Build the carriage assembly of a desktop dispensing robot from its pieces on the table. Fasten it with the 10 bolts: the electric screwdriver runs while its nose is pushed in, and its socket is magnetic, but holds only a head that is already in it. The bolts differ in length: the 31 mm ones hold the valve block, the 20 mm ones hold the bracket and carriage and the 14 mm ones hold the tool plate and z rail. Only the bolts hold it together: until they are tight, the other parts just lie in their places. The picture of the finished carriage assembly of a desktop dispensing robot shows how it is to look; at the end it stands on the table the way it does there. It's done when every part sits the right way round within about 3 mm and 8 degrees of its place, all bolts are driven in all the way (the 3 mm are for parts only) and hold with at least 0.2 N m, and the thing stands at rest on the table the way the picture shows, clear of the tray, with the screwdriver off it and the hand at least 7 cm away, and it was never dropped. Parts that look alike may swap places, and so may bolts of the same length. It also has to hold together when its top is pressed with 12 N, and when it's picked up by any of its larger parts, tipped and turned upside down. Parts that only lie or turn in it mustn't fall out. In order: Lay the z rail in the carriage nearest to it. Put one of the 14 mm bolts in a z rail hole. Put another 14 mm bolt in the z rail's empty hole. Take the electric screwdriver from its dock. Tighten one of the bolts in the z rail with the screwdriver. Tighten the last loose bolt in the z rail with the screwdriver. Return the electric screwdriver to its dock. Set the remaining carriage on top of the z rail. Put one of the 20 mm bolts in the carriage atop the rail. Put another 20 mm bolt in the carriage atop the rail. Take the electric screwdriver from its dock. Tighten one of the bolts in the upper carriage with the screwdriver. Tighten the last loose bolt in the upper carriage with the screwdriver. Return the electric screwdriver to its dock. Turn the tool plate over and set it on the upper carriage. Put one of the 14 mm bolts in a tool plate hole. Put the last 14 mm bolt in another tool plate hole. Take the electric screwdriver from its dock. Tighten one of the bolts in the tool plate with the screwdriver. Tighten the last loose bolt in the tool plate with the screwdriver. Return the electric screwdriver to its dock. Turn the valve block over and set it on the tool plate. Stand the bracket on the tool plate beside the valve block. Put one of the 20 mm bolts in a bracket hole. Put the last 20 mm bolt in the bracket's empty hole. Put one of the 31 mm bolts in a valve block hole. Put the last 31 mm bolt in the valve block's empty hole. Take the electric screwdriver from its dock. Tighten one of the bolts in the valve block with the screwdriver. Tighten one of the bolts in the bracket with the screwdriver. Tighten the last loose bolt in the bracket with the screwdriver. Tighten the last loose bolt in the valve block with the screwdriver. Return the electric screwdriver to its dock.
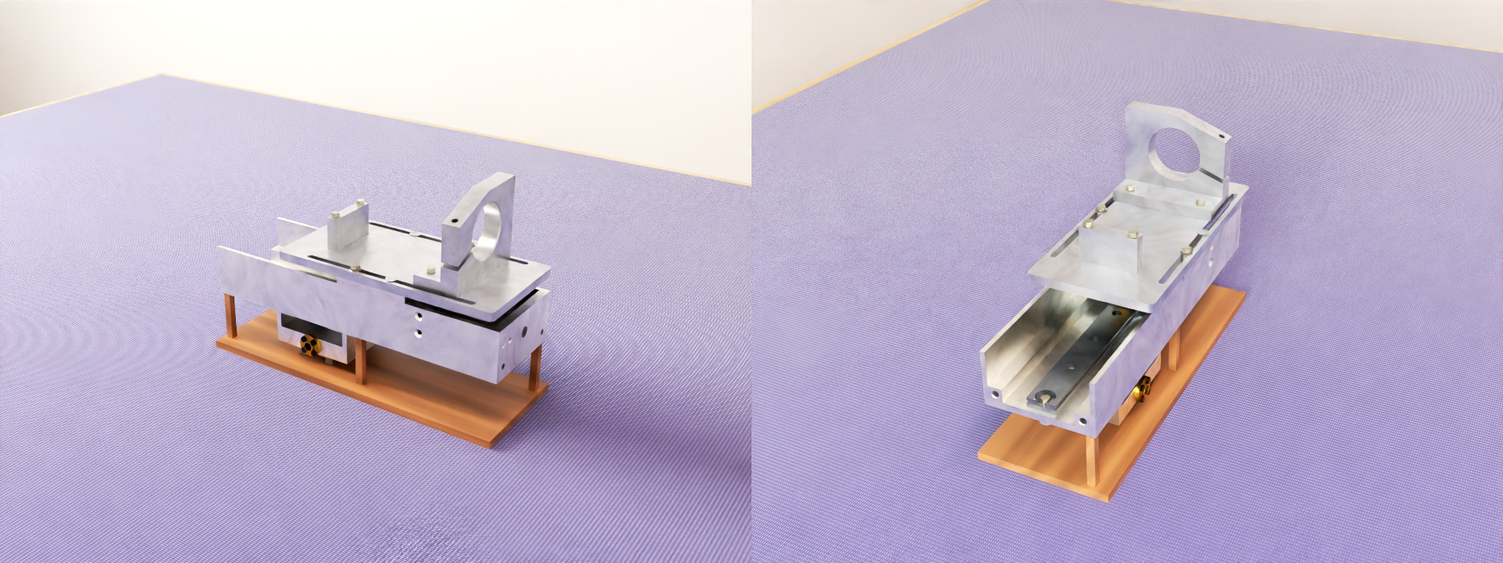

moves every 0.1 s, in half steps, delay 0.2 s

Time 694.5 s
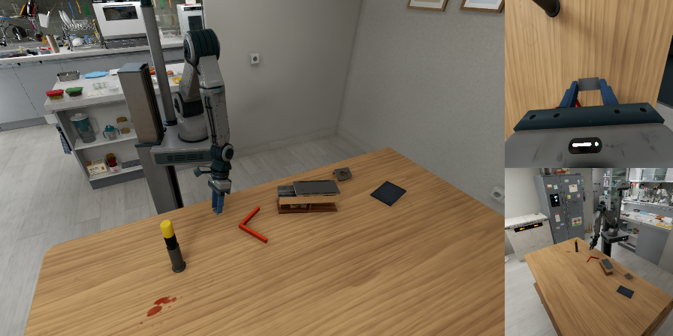C536 R467682433490593466451525584040e461542471

R605472530516512452500
R605474530519512454500
R603476530520512453500
R604474532521510455500
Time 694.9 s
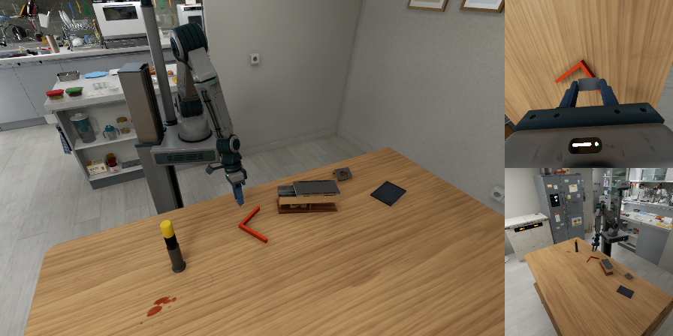C536 R489676440517595474468530590040e452538472

R606472532523510456500
R612474530524510458500
R613476528524510458500
R611476526525508460500
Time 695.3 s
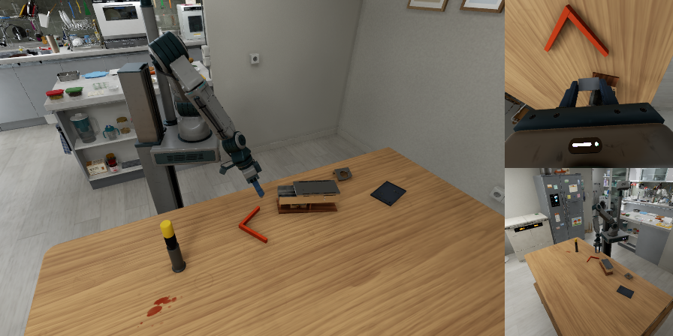C536 R510671446544589486483523596040e438544462

R609478527524506465500
R610482531523506469500
R604492532521506471500
R588504528518504476500e504616447
